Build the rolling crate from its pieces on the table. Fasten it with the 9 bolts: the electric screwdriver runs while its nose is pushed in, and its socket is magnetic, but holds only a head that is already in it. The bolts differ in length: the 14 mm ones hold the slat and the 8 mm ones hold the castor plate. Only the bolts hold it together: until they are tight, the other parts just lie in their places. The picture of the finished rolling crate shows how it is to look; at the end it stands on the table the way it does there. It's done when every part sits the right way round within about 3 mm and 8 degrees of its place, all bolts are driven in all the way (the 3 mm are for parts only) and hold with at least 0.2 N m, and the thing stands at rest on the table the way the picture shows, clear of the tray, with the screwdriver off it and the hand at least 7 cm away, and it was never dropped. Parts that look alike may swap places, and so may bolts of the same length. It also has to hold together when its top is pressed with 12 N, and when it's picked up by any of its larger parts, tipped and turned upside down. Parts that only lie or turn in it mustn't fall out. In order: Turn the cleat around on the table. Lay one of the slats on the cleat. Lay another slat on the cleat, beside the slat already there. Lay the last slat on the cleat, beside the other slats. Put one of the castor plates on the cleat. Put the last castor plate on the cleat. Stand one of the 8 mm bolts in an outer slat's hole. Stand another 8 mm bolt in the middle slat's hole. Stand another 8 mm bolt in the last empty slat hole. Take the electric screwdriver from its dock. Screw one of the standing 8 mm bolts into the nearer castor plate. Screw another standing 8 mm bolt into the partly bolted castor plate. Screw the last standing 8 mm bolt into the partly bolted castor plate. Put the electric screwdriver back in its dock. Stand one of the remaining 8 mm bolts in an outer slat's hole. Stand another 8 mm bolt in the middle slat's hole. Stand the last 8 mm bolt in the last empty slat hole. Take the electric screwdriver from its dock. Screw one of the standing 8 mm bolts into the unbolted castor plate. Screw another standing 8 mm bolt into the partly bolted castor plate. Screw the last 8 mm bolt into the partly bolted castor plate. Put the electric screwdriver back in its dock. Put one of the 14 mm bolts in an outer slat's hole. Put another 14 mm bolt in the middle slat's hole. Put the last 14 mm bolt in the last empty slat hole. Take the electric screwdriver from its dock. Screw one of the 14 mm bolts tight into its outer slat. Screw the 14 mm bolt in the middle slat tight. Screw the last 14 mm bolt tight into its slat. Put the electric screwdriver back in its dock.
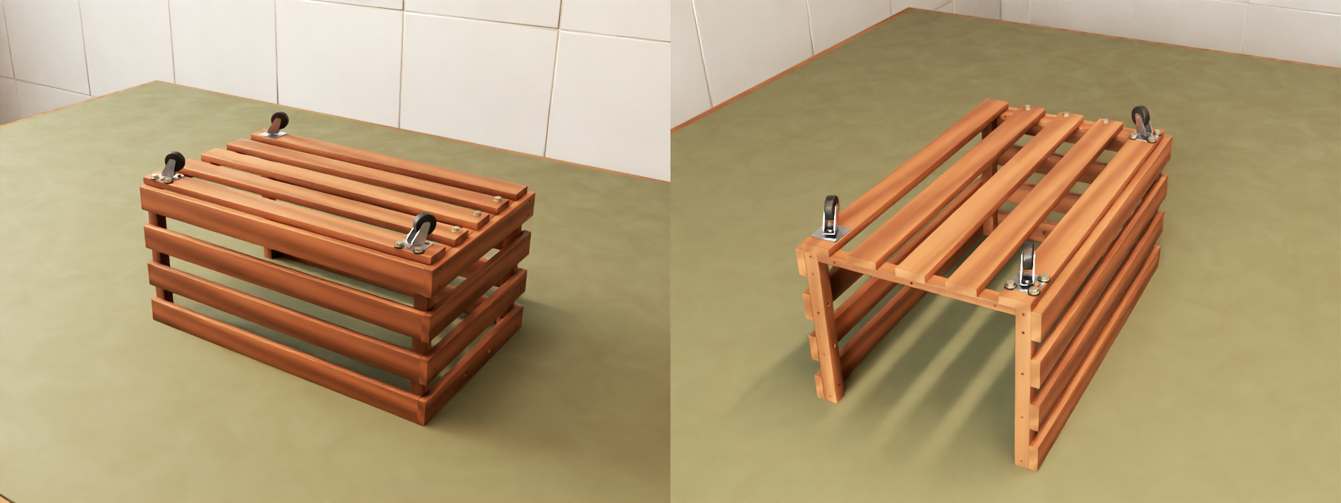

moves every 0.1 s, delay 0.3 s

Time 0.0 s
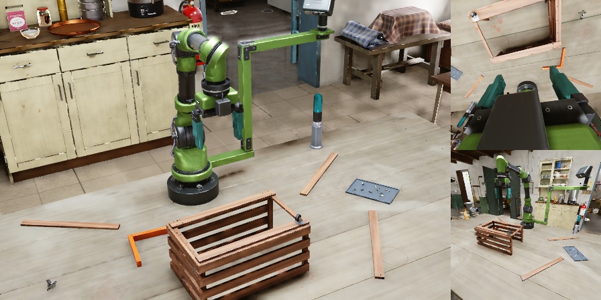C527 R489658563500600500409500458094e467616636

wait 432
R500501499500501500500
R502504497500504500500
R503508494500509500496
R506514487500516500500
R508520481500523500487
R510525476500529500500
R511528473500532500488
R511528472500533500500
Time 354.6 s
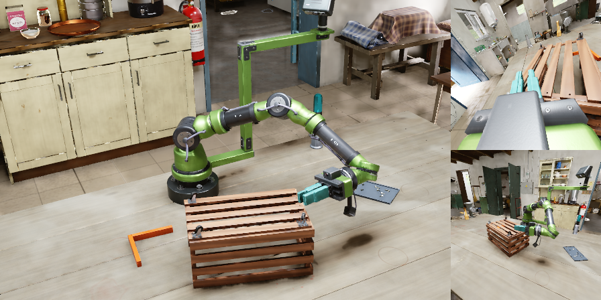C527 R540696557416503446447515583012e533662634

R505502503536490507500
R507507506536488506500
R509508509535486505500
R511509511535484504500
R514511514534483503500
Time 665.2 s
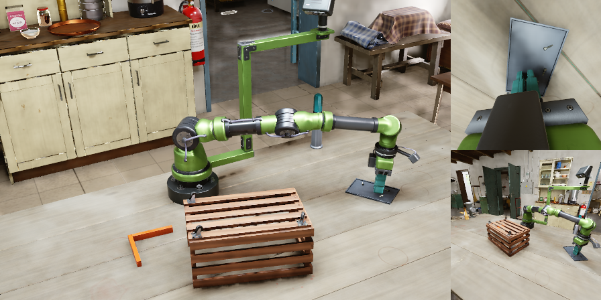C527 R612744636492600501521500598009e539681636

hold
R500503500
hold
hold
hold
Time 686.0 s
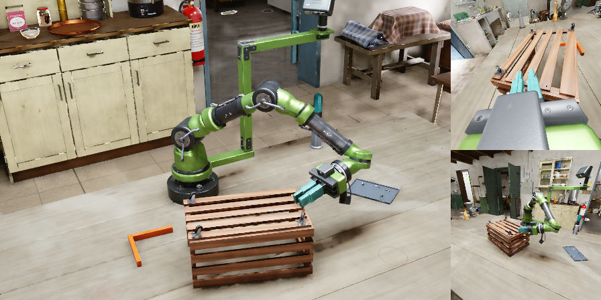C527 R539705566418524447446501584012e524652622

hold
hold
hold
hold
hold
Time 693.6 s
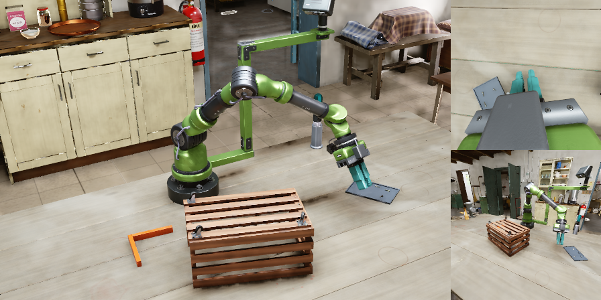C527 R598724610537585463432499427012e509641612

R529517531505470512500
R525515526503473511500
R520512520502478508500
R513509513501485505500
R507505507501491503500
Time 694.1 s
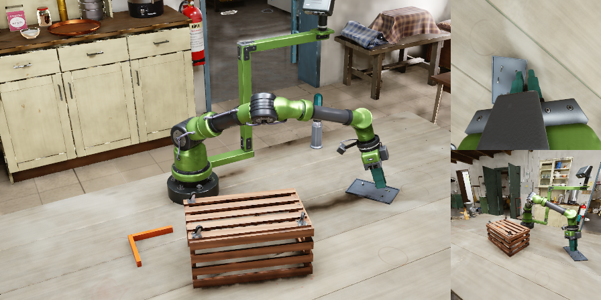C527 R613733626529596494481499402012e523660612

hold
R501500500
hold
hold
R500500500
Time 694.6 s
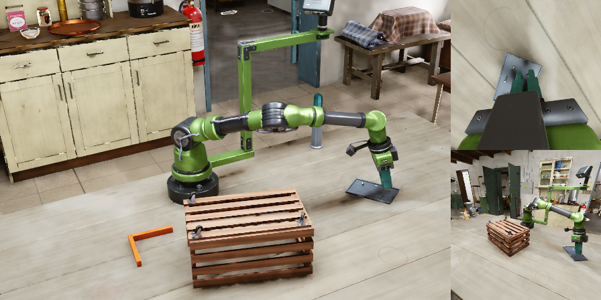C527 R617735630524597499497500400012e528666616

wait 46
R500501500
R500505500500498500500
R500511500500497500500
R499516500500496500500
R499518501500495500500
R499515501
R499512501
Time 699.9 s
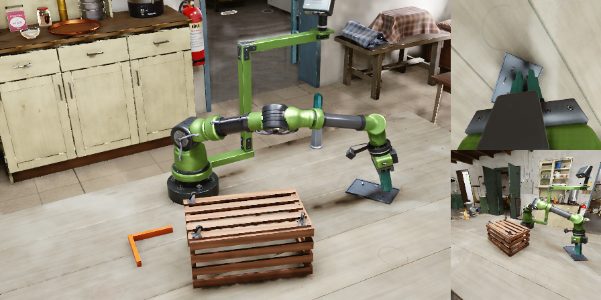C527 R617740630524597500501500400012e529668615

R500508500
R500504500
hold
R500501500500499500488
hold
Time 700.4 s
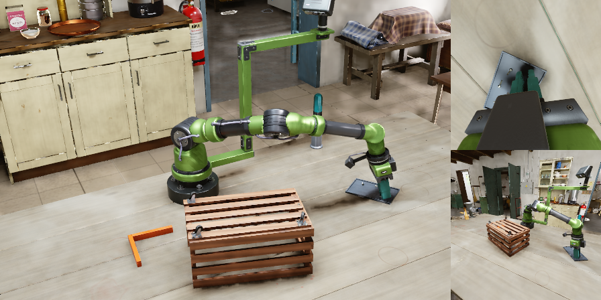C527 R617745631524597501503500400012e529670615

R500501500500500500500
hold
hold
hold
hold
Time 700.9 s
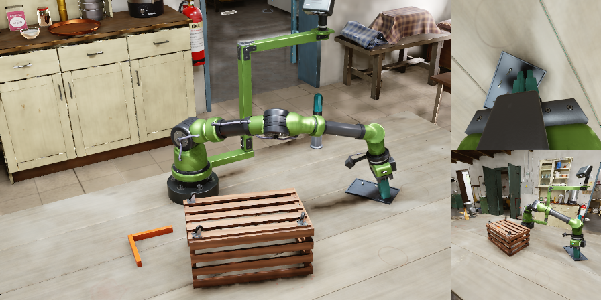C527 R617745631524597501504500400006e529670615

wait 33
R500500500
R500499499
R500496499
R500492499
R499489499500501500500
R497487497500503499500e494492495
R492485493499508495500
R487482488499514492500
R481480483498520489500
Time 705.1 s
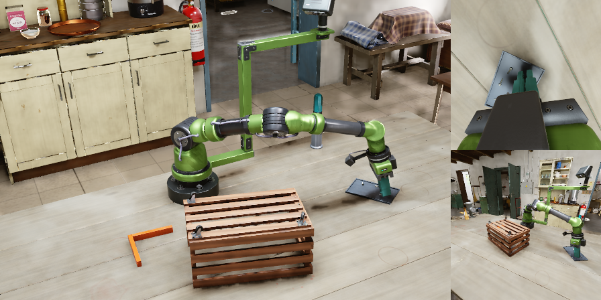C527 R616741630524597501503500400006e528668614

R475480479497525487500e468462489
R471481476496528486500
R469482474495529486500
R468483473492529486500
R468483473491530487500e483471520
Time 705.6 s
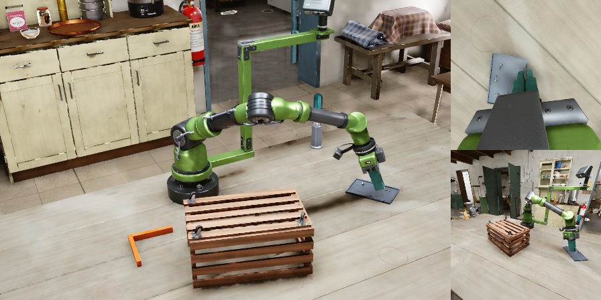C527 R607731621541590485469499405006e513649608

R468481474490530488500
R466479474488530489500
R465479475486530491500
R464481474486530492500
R463480473485530494500
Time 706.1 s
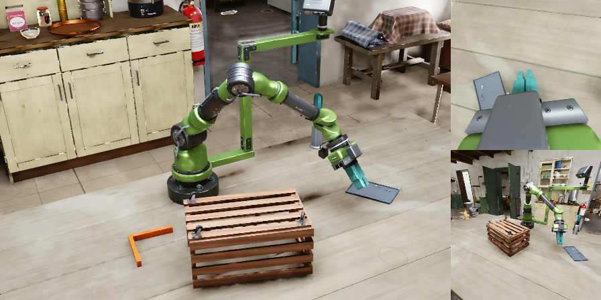C527 R590721607544573448424499435006e503633619

R463478472484530495500
R462478473484530497500
R460478475484530499500
R460478478483530501500
R461479479483530503500
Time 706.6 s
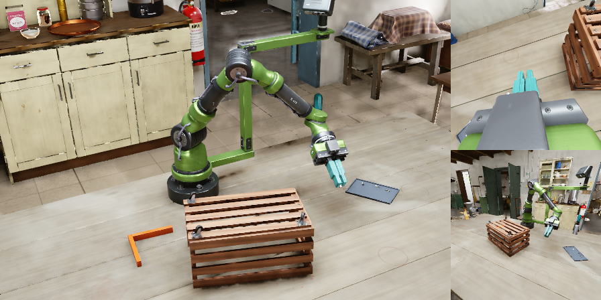C527 R570709592514549414401500484006e505630628

R461481479484530505500e517512502
R462483480486528506500
R468491485488524506500
R476499490490519505500
R485506495494512503500
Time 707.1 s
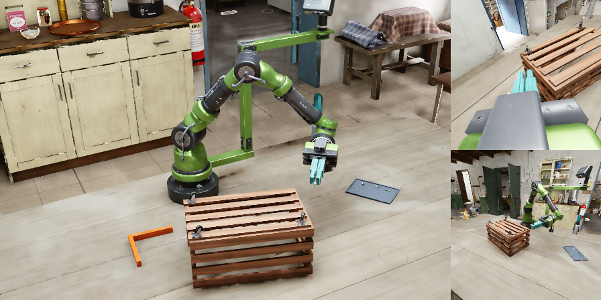C527 R548698579462521410408500538006e512635631

R492510498497506502500
R497510500
R499507500
R500504500
hold
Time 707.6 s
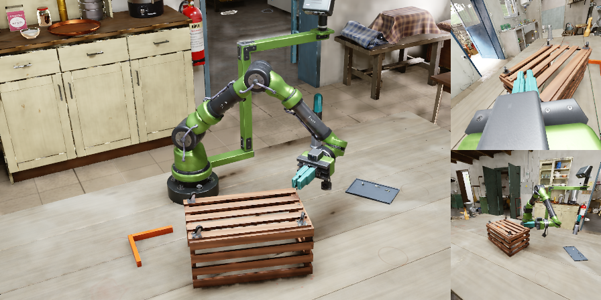C527 R539700575440506420420501560006e519641631

hold
hold
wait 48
R499502500
R499503500
R499505501
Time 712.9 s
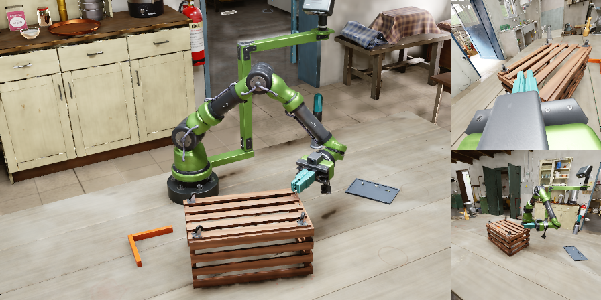C527 R539701575440506420420501560006e519642630

R499506502
R499505502
R499504501
R500504501
R500503500
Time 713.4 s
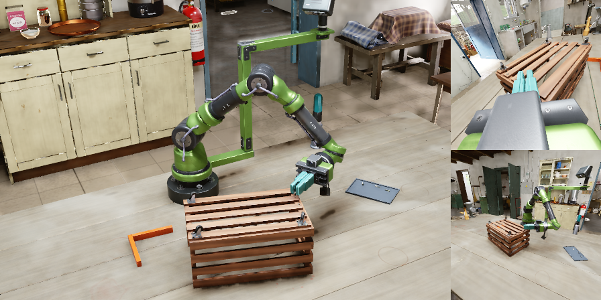C527 R538703576440506420420501560006e520643630

R500503499
R501504499
hold
hold
hold
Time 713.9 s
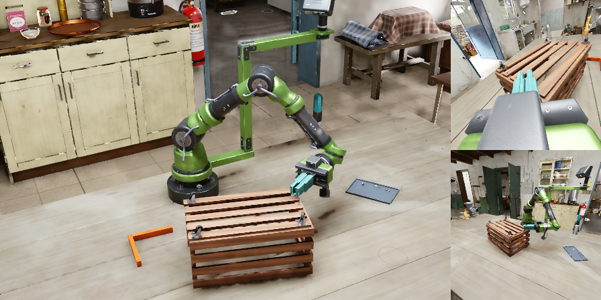C527 R538704576440506420420501560006e520644630

hold
hold
hold
R499502500
R500500500
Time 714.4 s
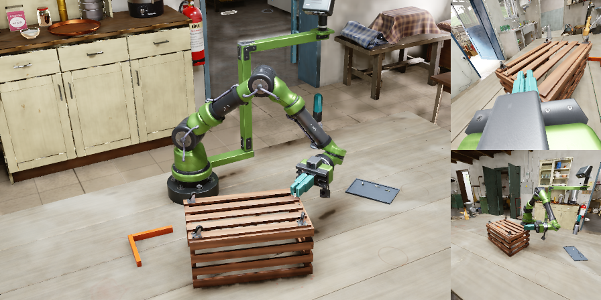C527 R538704576440505420420501560006e521644630

R500497501
R500493501
R500493500
R500495499
R500497499
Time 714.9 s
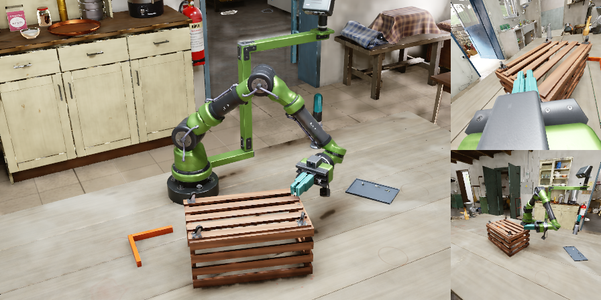C527 R538703576440506420420501560006e520643630

R500498500
hold
hold
hold
hold
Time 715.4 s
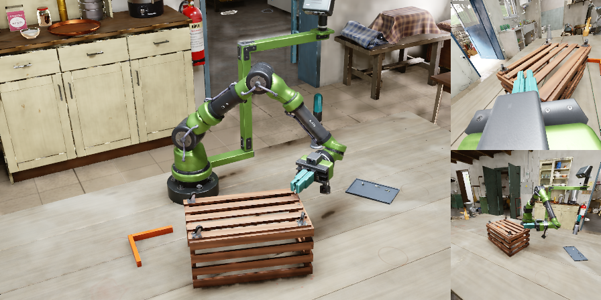C527 R538701576440506420420501560006e519642631

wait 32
R500501500
R500502499
R500504499
R500505499
R501506499
R501505500
R500504500
